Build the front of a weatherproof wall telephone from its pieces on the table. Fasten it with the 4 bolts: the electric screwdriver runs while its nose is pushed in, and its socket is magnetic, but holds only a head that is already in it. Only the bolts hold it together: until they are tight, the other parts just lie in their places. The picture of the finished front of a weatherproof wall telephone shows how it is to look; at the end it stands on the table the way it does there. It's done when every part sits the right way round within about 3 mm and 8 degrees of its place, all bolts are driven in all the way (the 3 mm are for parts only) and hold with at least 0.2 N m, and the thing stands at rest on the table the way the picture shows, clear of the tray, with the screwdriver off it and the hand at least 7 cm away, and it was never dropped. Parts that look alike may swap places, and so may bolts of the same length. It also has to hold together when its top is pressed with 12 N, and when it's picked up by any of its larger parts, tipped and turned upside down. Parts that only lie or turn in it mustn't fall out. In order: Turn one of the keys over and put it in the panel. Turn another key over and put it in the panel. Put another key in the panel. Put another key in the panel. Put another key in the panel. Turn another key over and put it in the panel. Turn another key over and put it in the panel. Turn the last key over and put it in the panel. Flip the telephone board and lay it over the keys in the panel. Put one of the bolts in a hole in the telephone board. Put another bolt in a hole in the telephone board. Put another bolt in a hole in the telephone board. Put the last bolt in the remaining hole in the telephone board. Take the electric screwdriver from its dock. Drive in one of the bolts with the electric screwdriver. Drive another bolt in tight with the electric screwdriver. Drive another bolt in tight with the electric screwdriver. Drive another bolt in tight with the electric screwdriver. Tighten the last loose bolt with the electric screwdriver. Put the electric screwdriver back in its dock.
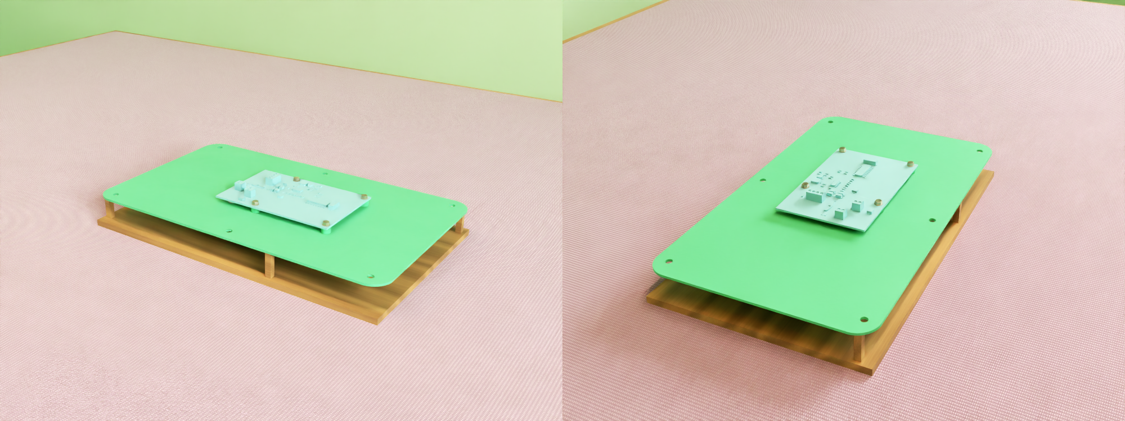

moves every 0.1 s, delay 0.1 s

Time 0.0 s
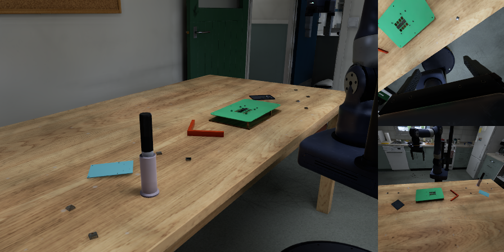C519 R622522564500600500584500555110e630458480

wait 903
R501502502499499499460
R502506505497497498460
R503513510495495496460
R504522515492492494460
R505531520489488491460
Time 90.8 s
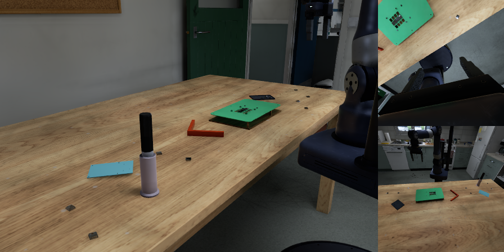C519 R623528568506599492579500561083e629458490

R506538523488485488467
R507543524488484486500
R507545526488484486500
R507546526489484485500
R507546526490483484500
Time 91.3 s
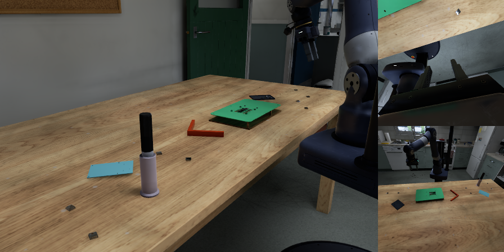C519 R627549580532592476560500580050e624465513

R507545526492483484500
R506545526493483483500
R506545525494483482500
R507544525495484482500
R507542525496485483500
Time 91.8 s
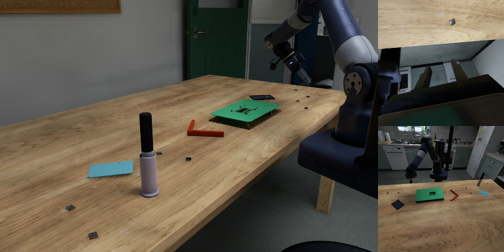C519 R631576596569569479529500596050e611487542

R507541523497487485500
R506536520499491488500
R506529518500495490500
R505521514500497493500
R504514509500498496500
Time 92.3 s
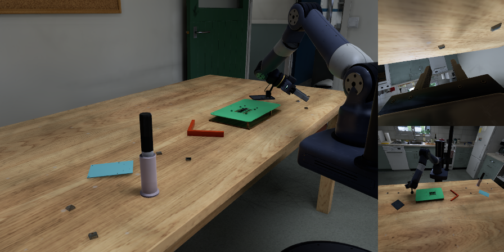C519 R634595607585552487515500599050e604507555

R504507505500499498500
R502503502
R501500500
hold
hold
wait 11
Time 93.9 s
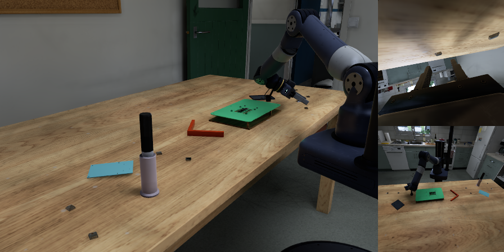C519 R635597608586550488514500599050e604510557

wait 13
R501500499500500500477
R501505500
R502510500
R503511499
R502509499
R501505499
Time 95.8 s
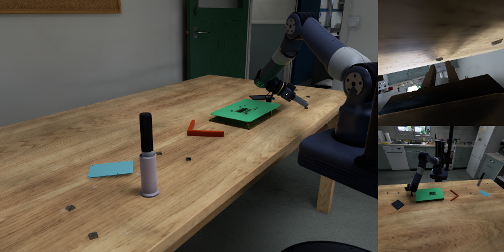C519 R636601608586550488514500599027e604513558

hold
R501500499
hold
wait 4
R501501500
R501502500
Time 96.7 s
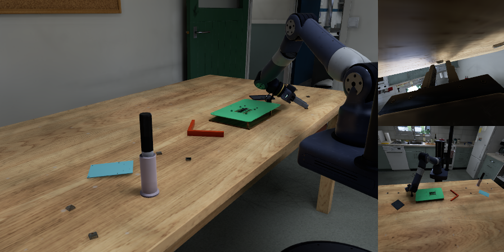C519 R636602608586550488514500599027e604513558

R501502500
R501502499
R500502499
R501499499
hold
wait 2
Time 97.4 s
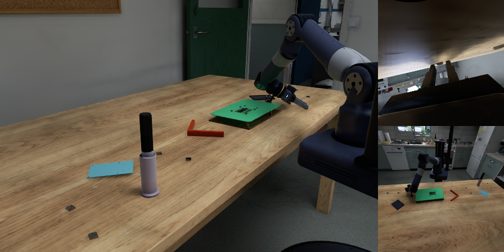C519 R636603608586550488514500599027e604514559

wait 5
R500499500500501500497
R500499500500501500508
R500500499
R500500499501500500497
hold
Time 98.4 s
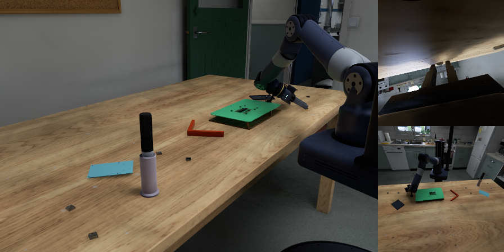C519 R636603608586550487515500599025e604514559

hold
R501499499500500500497
hold
R501499499500500500497
hold
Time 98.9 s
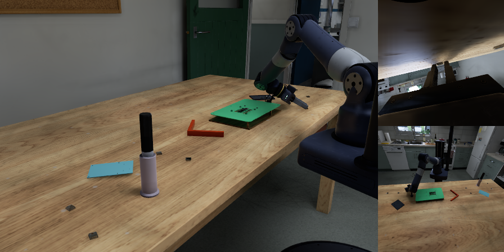C519 R636603608586550487515500599016e604514559

R500499500500500500497
hold
hold
R501500499
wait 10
R500499499
R500497499
R500493499
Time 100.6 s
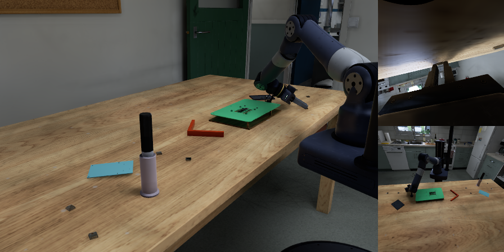C519 R636603608586550487515500599016e604514559

R500489499
R498485499500500502500
R495479498500500505500
R491472497501501509500
R484468495502502514500
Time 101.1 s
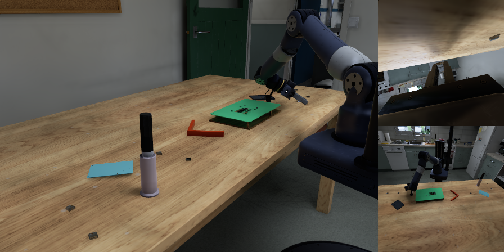C519 R635596608584553487515500599016e605508556

R477470494503502519500
R469475493504503523500
R464483492504504526500
R461492491505504528500
R458499490505504530500
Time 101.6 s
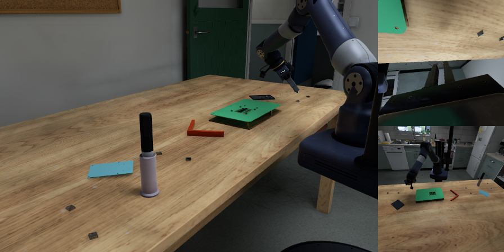C519 R618582605554583489520499598016e609487542

R456502490506504531500
R456503490507505531500
R455502489507505531500
R456503489507504531500
R461508489508503530500
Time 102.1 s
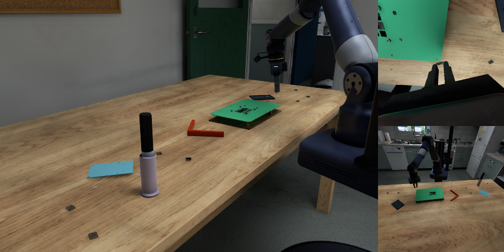C519 R594583600500600500528500596016e614477532

R466512491508503529500
R472515493508502528500
R477517495507501526500
R482518497506501522500
R487515498505500517500
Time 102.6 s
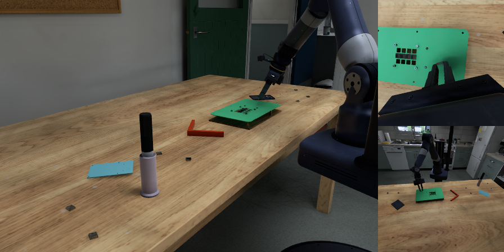C519 R577590597453587515532500595016e618477534

R492511497504500512500
R495507496503500508500
hold
hold
hold
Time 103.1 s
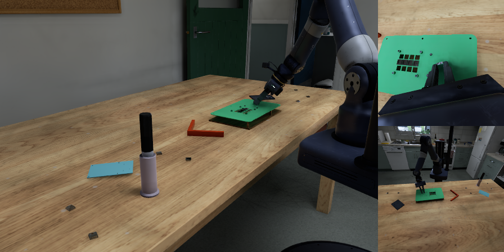C519 R574594596440577520532500595016e619480537

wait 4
R501500500
hold
R502501499
R501502499
hold
R500501499
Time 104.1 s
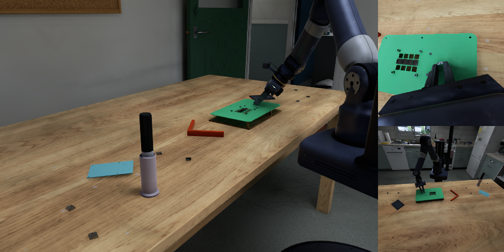C519 R574595596440577520532500595016e619480537

R501501498
R501502498
R500499499
hold
R500499500
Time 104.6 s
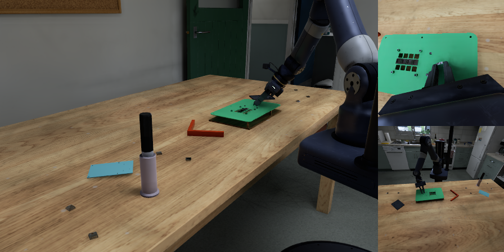C519 R574595595440577520532500595016e619480537

hold
hold
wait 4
R501500499500500500514
hold
hold
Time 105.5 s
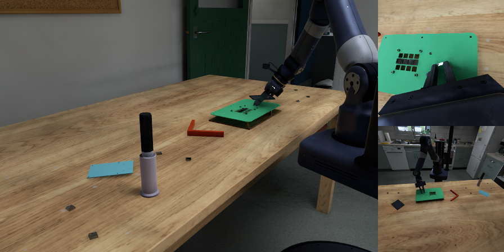C519 R574595595440577520532500595028e619480537

hold
hold
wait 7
R500499499500500499505
R500497499498500496500
R501496500497500491500
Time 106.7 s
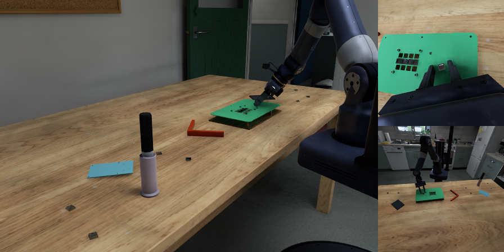C519 R574595595441578520532500595035e619480537

R501495500495500484500
R502495499494500479500
R502496500493500475500
R503498501492500473500
R503499501493500475500
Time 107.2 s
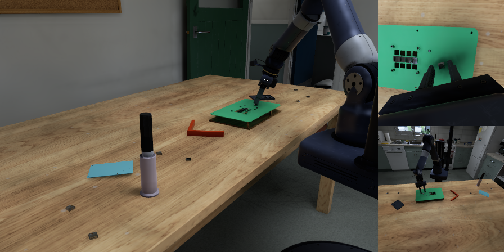C519 R575593596477597507531500595035e610479533

R502499501494500480500
R501498500496501486500
R501499499498501491500
R501499499499500496500
hold
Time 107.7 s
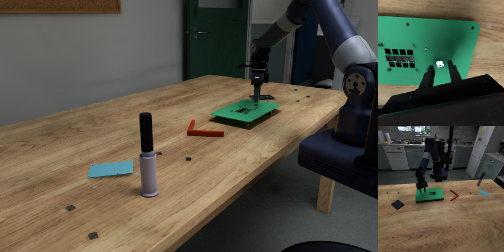C519 R575593596500600500532500595035e604482535

hold
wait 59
R501501499500500500490
R501503499
R501505499
R500506499
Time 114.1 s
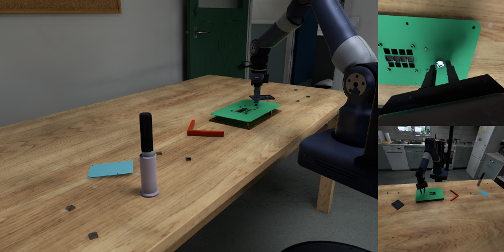C519 R575594596500600500532500595025e603483536

R500505499
hold
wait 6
R501500499
hold
R501501498
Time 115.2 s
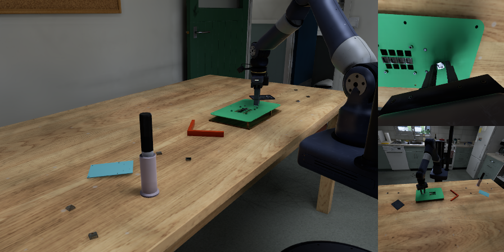C519 R575596595500600500532500595025e603484536

R501502498
R500502499
R500502500
R501502500
R501502499
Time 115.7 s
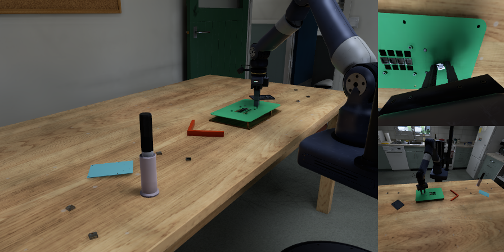C519 R575597595500600500532500595025e603484537

R501499499
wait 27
R500497500
R500496500
R501497500
hold
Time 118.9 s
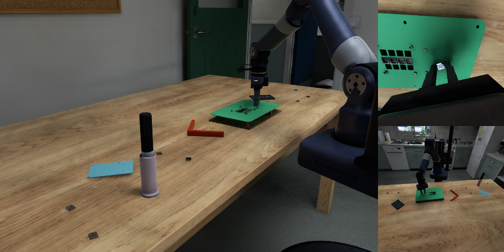C519 R575596595500600500532500595025e603484536

hold
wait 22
R500499499500500500497
R500499499500500500508
R501499500500500500497
R501499500
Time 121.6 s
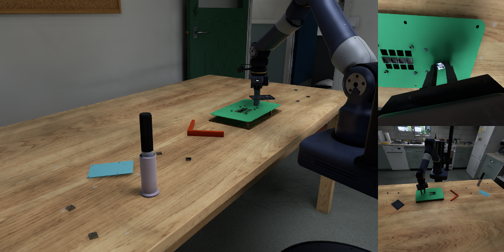C519 R575596595500600500532500595019e603484536

R501500499500500500497
hold
R500499500500500500497
hold
hold
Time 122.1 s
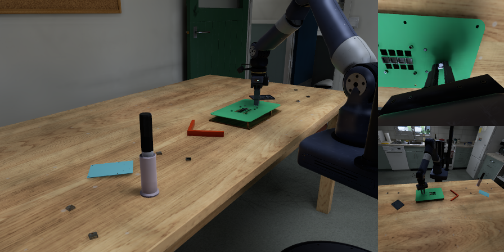C519 R575596595500600500532500595016e603484536

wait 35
R501499499
R501497499
R499494497
R495490495500502500500
R490488490500505500500
R483488482500508500500
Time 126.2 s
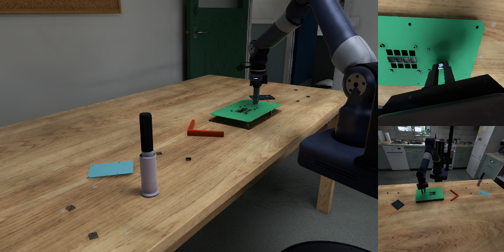C519 R573592593500600500535500594016e602482534

R476490475500511500500
R470494470500514500500
R469500469500514500500
R471505471500512500500
R474507476500510500500
